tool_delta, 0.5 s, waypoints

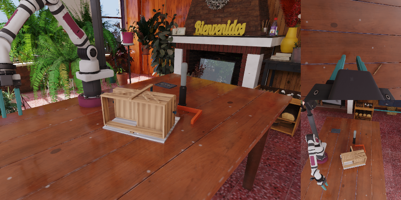R -501 273 586, 10 96 -28, -76 -10 -64, 34. Camera 395, 0 36 93, 100 1 0

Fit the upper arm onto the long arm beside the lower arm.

R444601537491508540501
